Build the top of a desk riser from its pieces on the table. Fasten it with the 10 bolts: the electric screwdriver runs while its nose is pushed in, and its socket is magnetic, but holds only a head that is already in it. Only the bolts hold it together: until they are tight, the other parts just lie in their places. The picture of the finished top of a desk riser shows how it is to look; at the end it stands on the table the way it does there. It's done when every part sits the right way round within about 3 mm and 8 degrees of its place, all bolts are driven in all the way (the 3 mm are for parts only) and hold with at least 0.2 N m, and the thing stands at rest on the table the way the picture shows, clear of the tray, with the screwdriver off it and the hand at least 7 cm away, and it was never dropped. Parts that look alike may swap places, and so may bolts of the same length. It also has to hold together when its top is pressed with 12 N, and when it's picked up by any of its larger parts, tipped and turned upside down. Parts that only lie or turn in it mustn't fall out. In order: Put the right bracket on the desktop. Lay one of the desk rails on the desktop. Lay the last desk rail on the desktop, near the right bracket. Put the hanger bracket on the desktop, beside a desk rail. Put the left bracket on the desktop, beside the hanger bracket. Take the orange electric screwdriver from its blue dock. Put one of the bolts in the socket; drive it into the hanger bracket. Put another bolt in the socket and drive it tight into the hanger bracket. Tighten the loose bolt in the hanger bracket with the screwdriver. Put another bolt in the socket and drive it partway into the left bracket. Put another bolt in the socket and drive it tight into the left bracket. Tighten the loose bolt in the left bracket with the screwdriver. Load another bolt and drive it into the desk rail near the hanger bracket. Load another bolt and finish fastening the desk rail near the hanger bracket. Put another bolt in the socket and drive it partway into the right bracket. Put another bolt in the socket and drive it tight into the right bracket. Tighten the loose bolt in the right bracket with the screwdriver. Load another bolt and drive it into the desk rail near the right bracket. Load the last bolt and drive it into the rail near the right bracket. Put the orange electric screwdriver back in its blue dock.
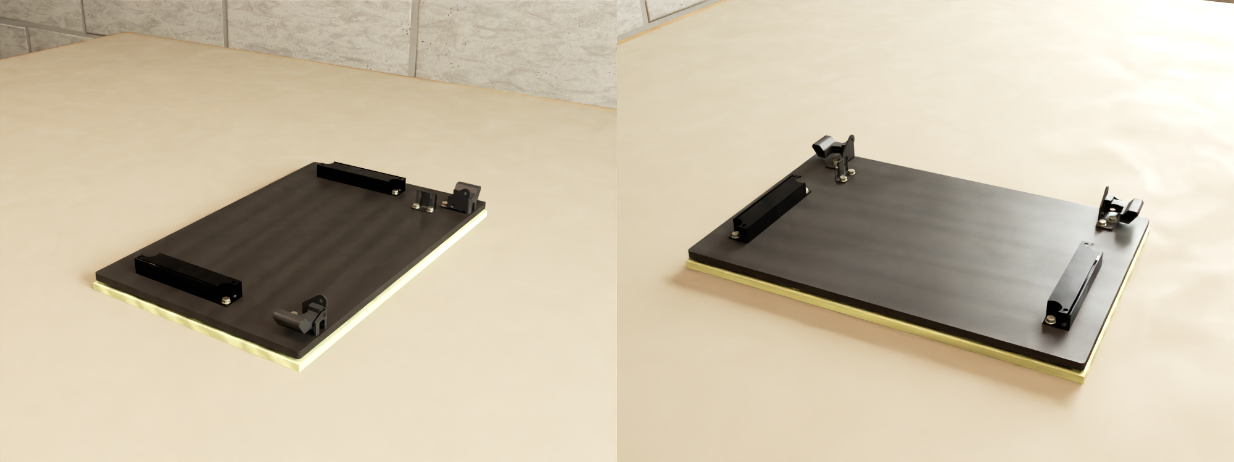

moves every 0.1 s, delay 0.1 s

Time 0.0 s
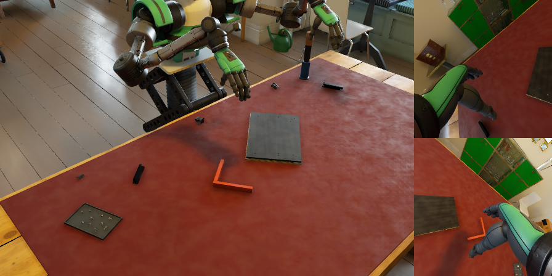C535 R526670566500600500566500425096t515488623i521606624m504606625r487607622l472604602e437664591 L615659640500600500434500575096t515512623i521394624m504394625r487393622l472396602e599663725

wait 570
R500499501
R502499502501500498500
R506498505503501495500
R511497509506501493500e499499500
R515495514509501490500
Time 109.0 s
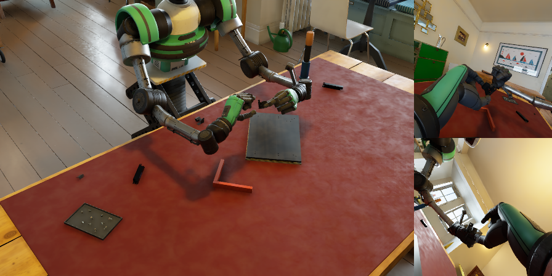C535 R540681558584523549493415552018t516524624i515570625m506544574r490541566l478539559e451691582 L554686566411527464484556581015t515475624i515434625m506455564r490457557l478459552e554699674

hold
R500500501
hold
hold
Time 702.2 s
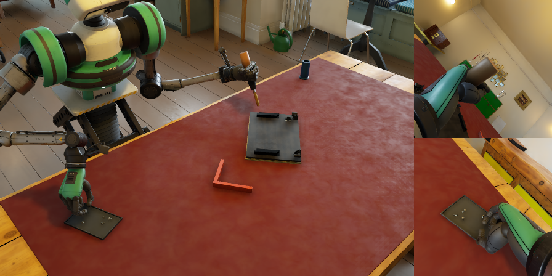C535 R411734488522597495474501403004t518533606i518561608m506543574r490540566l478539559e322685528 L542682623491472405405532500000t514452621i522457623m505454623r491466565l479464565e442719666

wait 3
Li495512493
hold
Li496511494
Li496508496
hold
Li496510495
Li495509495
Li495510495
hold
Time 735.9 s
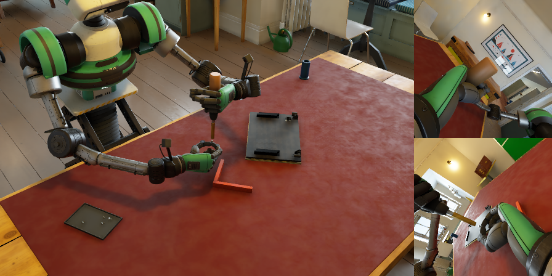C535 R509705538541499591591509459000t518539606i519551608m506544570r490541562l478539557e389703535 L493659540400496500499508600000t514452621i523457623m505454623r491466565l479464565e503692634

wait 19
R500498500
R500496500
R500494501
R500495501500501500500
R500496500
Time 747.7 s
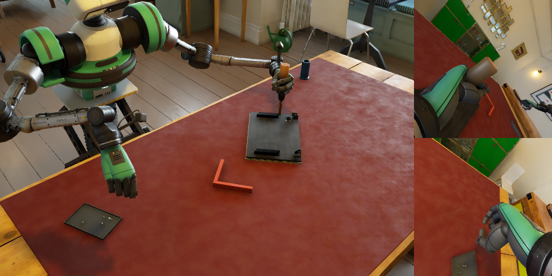C535 R451695466499600500548501412004t517533606i518561608m506543574r490540566l479539560e356662505 L567690609438499421421500562000t514452621i523457623m505454623r491466565l479464565e496692680

L500503501
L499503501
L498501501
L498499502
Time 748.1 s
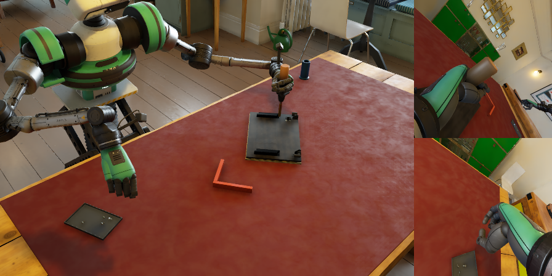C535 R451695466499600501548501412004t517533606i518561608m506543574r490540566l479539560e356662505 L567691609439499421421500561000t514452621i523457623m505454623r491466565l479464565e496692680

L498499502
L498499502
hold
hold
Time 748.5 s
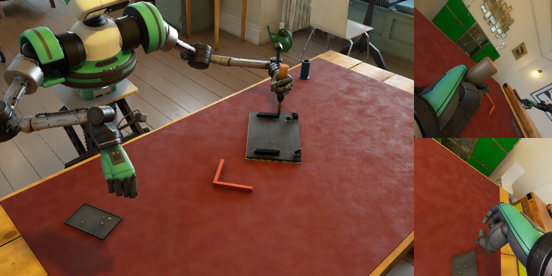C535 R451695466499600501548501412004t517533606i518561608m506543574r490540566l479539560e356662505 L566692610438499421421500562000t514452621i523457623m505454623r491466565l479464565e495692681

hold
L499499500
L499499499
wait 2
L500499500
L501499500
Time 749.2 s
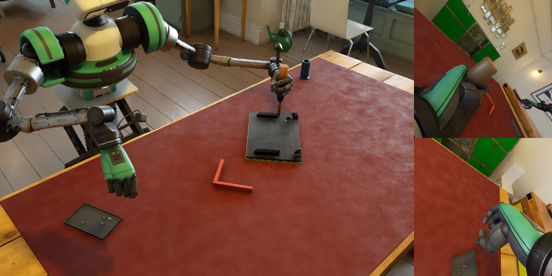C535 R451695466499600500548501412004t517533606i518561608m506543574r490540566l479539560e356662505 L566692610438499421421500562000t514452621i523457623m505454623r491466565l479464565e495692681

hold
hold
L499499501
hold
hold
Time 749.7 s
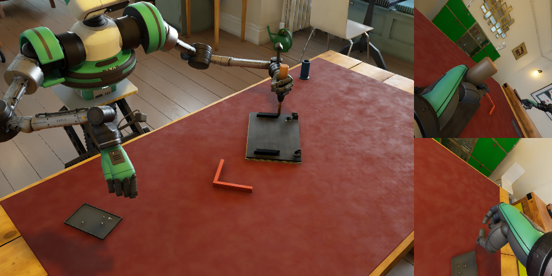C535 R451695466499600501548501412004t517533606i518561608m506543574r490540566l479539560e356662505 L567692610439499421421500561000t514452621i523457623m505454623r491466565l479464565e495692681

L498499500
L499500500
hold
hold
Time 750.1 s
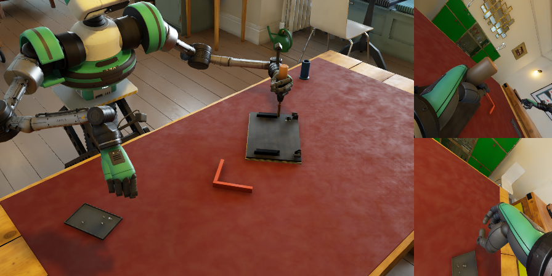C535 R451695466499600501548501412004t517533606i518561608m506543574r490540566l479539560e356662505 L566692610438499421421500562000t514452621i523457623m505454623r491466565l479464565e495692681

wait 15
L500500500
hold
L499500500
L498500500
hold
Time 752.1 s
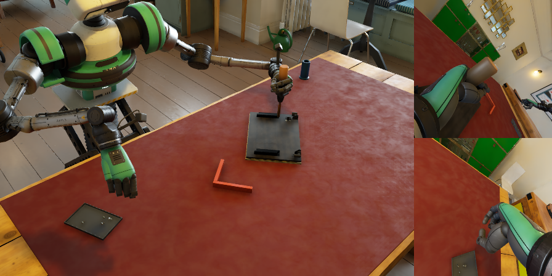C535 R451695466499600500548501412004t517533606i518561608m506543574r490540566l479539560e356662505 L566692610439499421421500561000t514452621i523457623m505454623r491466565l479464565e495692680

hold
L500499499
hold
L501499500
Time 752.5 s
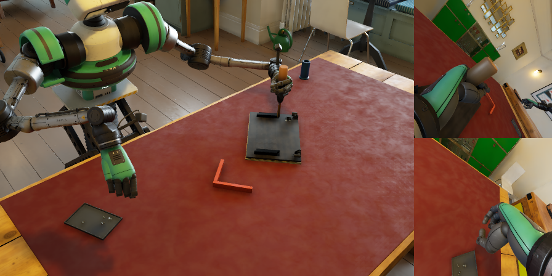C535 R451695466499600500548501412004t517533606i518561608m506543574r490540566l479539560e356662505 L566693610438499421421501562000t514452621i523457623m505454623r491466565l479464565e495693680

R499500500
L500499501
hold
L499500501
L498500501
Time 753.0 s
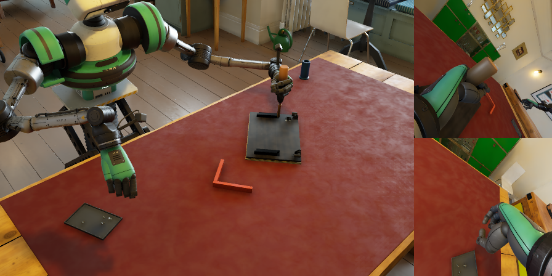C535 R451695466499600500548501412004t517533606i518561608m506543574r490540566l479539560e356662505 L566693610439499421421500561000t514452621i523457623m505454623r491466565l479464565e495692680

hold
L498499500e500498503
L499500499
L500500499
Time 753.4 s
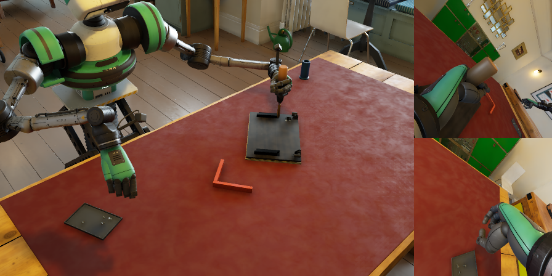C535 R451695466499600501548501412004t517533606i518561608m506543574r490540566l479539560e356662505 L566693610438499421421501562000t514452621i523457623m505454623r491466565l479464565e495692681

L500501500
L500502499
L500504499
L500505500500500500500
L500505500
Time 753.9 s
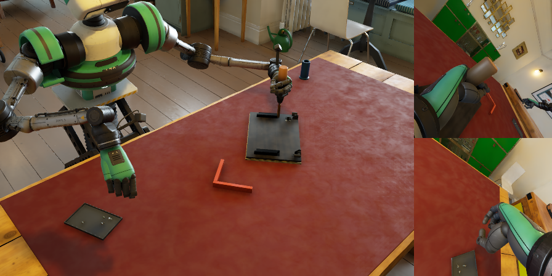C535 R450695466500600500548501412004t517533606i518561608m506543574r490540566l479539560e356662505 L566693610439500421421501561000t514452621i523457623m505454623r491466565l479464565e495692681

hold
hold
hold
hold
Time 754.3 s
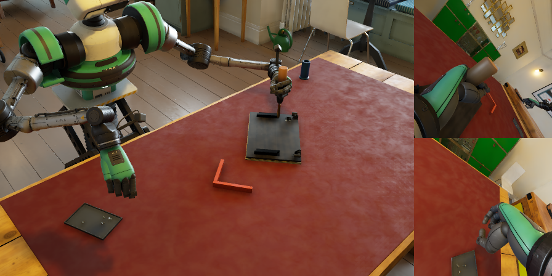C535 R450695466500600501548501412004t517533606i518561608m506543574r490540566l479539560e356662505 L566694609439501421421501561000t514452621i523457623m505454623r491466565l479464565e495692681

hold
hold
hold
hold
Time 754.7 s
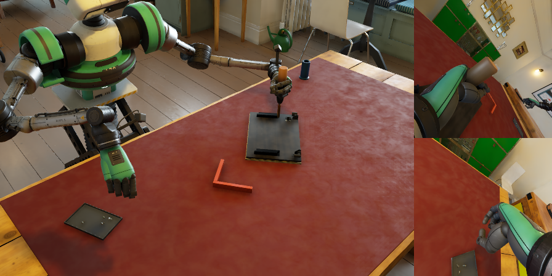C535 R450695466500600501548501412004t517533606i518561608m506543574r490540566l479539560e356662505 L566694609439501421421501561000t514452621i523457623m505454623r491466565l479464565e495692681

L500503500
hold
hold
hold
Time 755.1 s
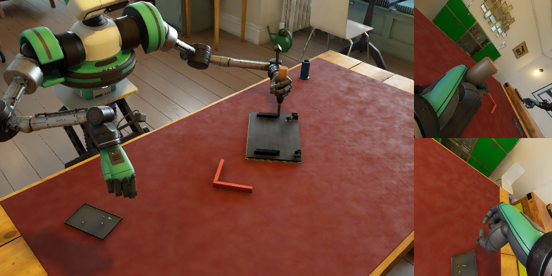C535 R450695466500600500548501412004t517533606i518561608m506543574r490540566l479539560e356662505 L566694609439501421421501561000t514452621i523457623m505454623r491466565l479464565e495692681

hold
L500503500
hold
hold
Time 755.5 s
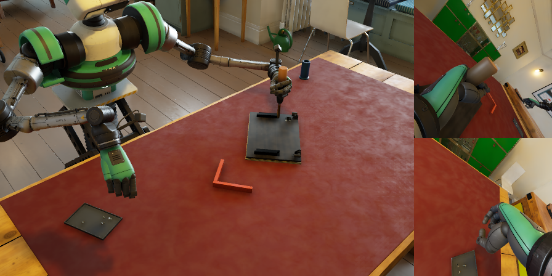C535 R450695466500600500548501412004t517533606i518561608m506543574r490540566l479539560e356662505 L566694609439501421421501561000t514452621i523457623m505454623r491466565l479464565e495692681

L500503500
hold
hold
hold
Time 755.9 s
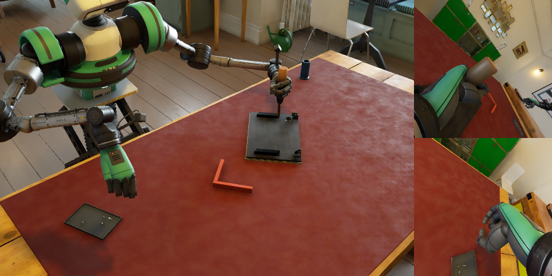C535 R450695466500600500548501412004t517533606i518561608m506543574r490540566l479539560e356662505 L566694609439501421421501561000t514452621i523457623m505454623r491466565l479464565e495692681

L500503500
hold
hold
hold
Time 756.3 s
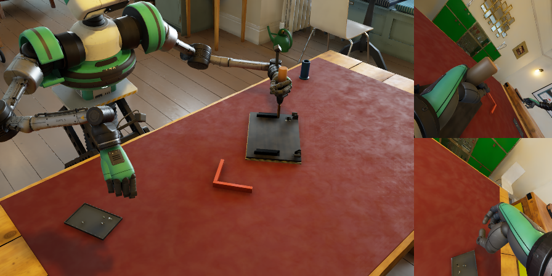C535 R450695466500600500548501412004t517533606i518561608m506543574r490540566l479539560e356662505 L566694609439501421421501561000t514452621i523457623m505454623r491466565l479464565e495692681

hold
hold
hold
hold
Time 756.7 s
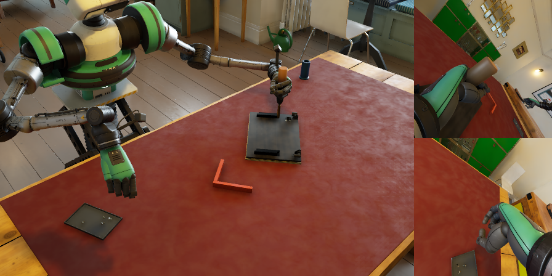C535 R450695466500600500548501412004t517533606i518561608m506543574r490540566l479539560e356662505 L566694609439501421421501561000t514452621i523457623m505454623r491466565l479464565e495692680

L500503500
hold
hold
L500503500
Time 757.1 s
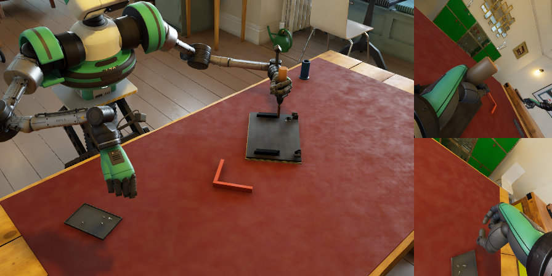C535 R450695466500600500548501412004t517533606i518561608m506543574r490540566l479539560e356662505 L566694609439501421421501561000t514452621i523457623m505454623r491466565l479464566e495692681

hold
Lr499497495
L500503500
hold
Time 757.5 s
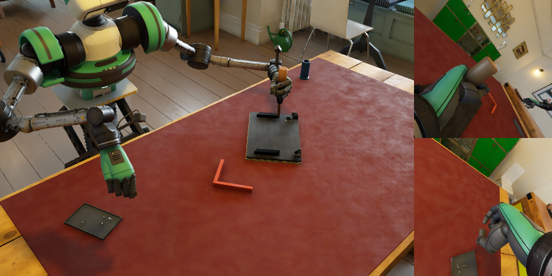C535 R450695466500600500548501412004t517533606i518561608m506543574r490540566l479539560e356662505 L566695609439501421421501561000t514451621i523457623m505454623r491466565l479464565e495692680

hold
hold
hold
hold
L500503500
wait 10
L500502500
L500499500
L501497499500500501500
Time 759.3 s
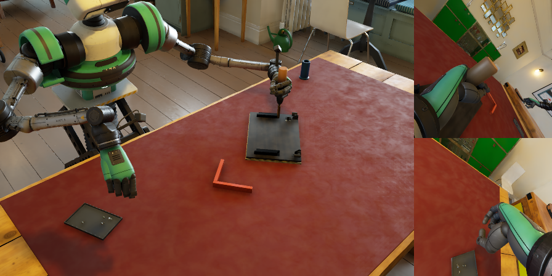C535 R450695466500600500548501412004t517533606i518561608m506543574r490540566l479539560e356662505 L566695609439501421421501561000t514452621i523457623m505454623r491466565l479464565e495692680

L505498496503500504500
L510499491507500507500
L514500487509500510500
L516501485511500511500
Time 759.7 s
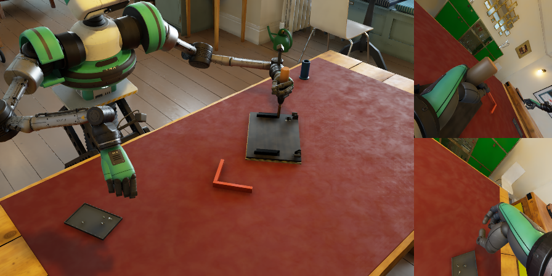C535 R451695466499600500548501412004t517533606i518561608m506543574r490540566l479539560e356662505 L568694608438501421421494561000t514452621i523457623m505454623r491466565l479464565e497690680

L517503484512500512500
L517504485512500512500
L515504487510500510500
L511503490508499507500
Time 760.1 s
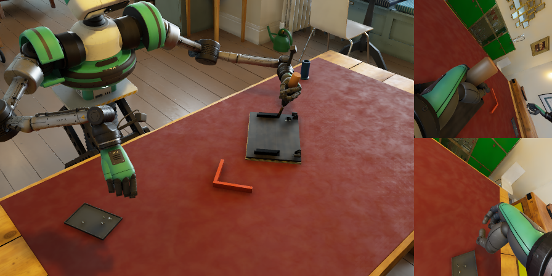C535 R451694466499600500548501412004t517533606i518561608m506543574r490540566l479539560e356662505 L575696601438502422425470559000t514452621i523457623m505454623r491466565l479464565e505684674

L505498494505500503500
L501492498
L500482501
L500476501
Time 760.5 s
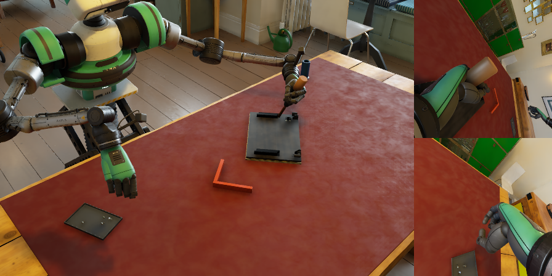C535 R451695466499600500548501412004t517533606i518561608m506543574r490540566l479539560e356662505 L578696598438503422427461556000t514452621i523457623m505454623r491466565l479464565e508681670

L499477500501499500500e501492510
L499483500
L499491500
L500495500
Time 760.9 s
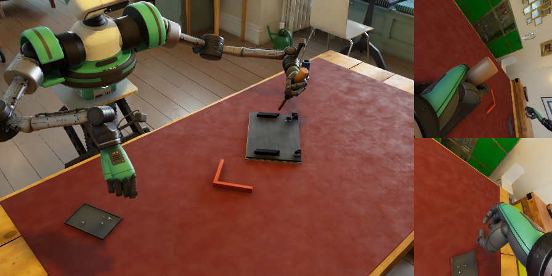C535 R451695466499600500548501412004t517533606i518561608m506543574r490540566l479539560e356662505 L578687599438504421427460556000t514452621i523457623m505454623r491466565l479464565e508679673

hold
hold
hold
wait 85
R497502502499501500500t500505501i501495500
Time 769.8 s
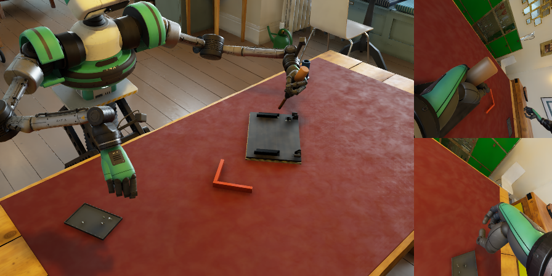C535 R451695466499600501548501412004t517533606i518561608m506543574r490540566l479539560e356662505 L578687599438503421427460556000t514452621i523457623m505454623r491466565l479464565e508678673

R493507506499503500500
R486514510500505500500t500504500i500495500
R479520514500507500500i500495500
R475527518500508500500i500495500
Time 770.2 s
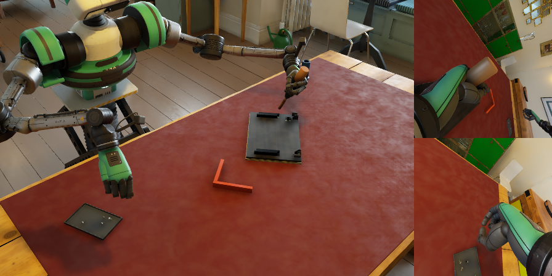C535 R447699468499600500544500410000t518538607i519556608m506543574r490540566l479539560e353663505 L578687599438503421427460556000t514452621i523457623m505454623r491466565l479464565e508678673

R473532520501509500500t500501500i501495499
R473536519501509500500t500503500
R475537518500509500500t500504500
R477536518500508500500t500504500e483504506
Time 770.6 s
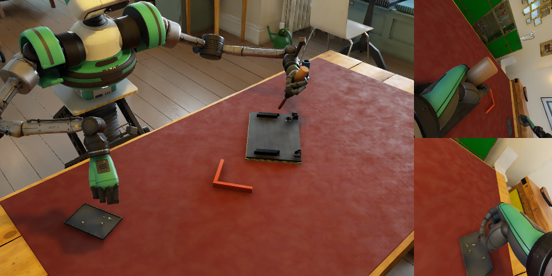C535 R436713476500600500532500405000t517539607i519552608m506543574r490540566l479539560e343666508 L578687599438503421427460556000t514452621i523457623m505454623r491466565l479464565e508678673

R480534517500507500500t500502498i500497498
R483528513501506500500t501507495i501491495m500500498r500500498l500500498
R488520509501505500500t502514490i503485490m500500497r500500497l500500497
R493511505t503518488i503483487m500500497r500500497
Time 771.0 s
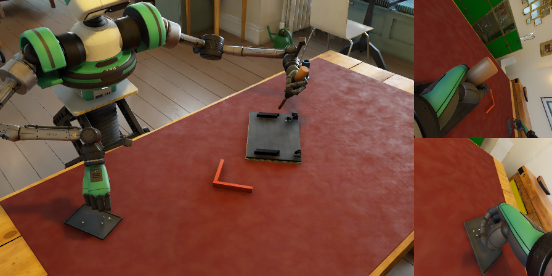C535 R428726482500600500522500402000t517541606i522550607m506543573r490540565l479539558e337668511 L578687599438503421427460556000t514452621i523457623m505454623r491466565l479464565e508679673

R497505502t503518488i501485488m500500497r500500497l501500497
Ri503484487m500500497r500500497
Rm500500497r500500497l501501498
Ri504484488m500500497r500500497l500500498
Rm500500497l500500498
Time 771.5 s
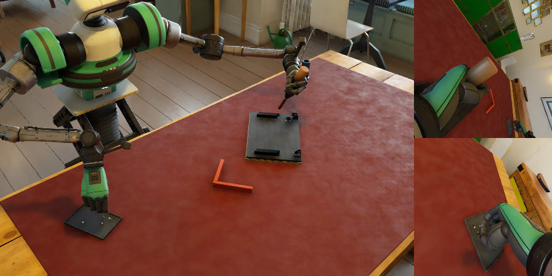C535 R427728483500600501521501402000t516542605i520550607m506544569r490540561l479540555e336669511 L578687599438503421427460556000t514452621i523457623m505454623r491466565l479464565e508679673

Rt505517489i504485488m500500497r500501497l500500498
Rt504516490i503486489m500500497
Rm500501498l500501499
Rt505517489i504485488r499501499
